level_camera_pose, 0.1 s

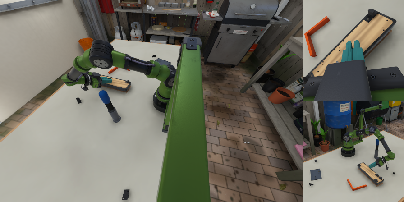R -291 461 546, 64 51 58, 58 18 -80, 5. Camera 540, 0 78 62, 100 0 0
R427615387564551558558518420005

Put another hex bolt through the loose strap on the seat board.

R423614390555566551542530415000
